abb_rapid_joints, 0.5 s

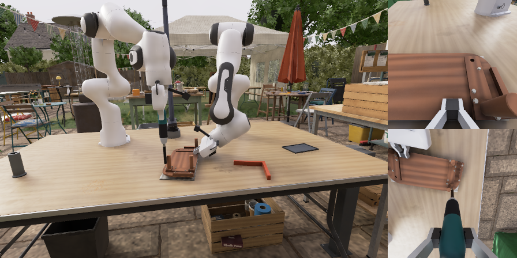R joints 22 12 10 117 -2 51 -53, 560 -52 248, 0 1 -100, 100 -7 0, 31. L joints 11 28 9 142 88 54 13, 394 94 34, -21 -83 -52, -97 24 -1, 0. Camera 1301 -38 380, -96 13 -25, 14 99 -3
T_ROB_R: MoveAbsJ [22.2,11.8,9.7,116.5,-1.8,51.4,-53.1], vmax, fine, tool0;
T_ROB_R: g_MoveTo 31.0;
T_ROB_L: MoveAbsJ [11.2,27.5,9.5,141.8,87.9,53.9,12.9], vmax, fine, tool0;
T_ROB_L: g_MoveTo 0.0;

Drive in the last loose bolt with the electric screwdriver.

T_ROB_R: MoveAbsJ [22.2,12.7,9.7,117.5,-2.0,49.5,-53.0], vmax, fine, tool0;
T_ROB_R: g_MoveTo 21.6;
T_ROB_L: MoveAbsJ [11.4,28.4,9.5,141.5,88.2,53.4,12.5], vmax, fine, tool0;
T_ROB_L: g_MoveTo 0.1;
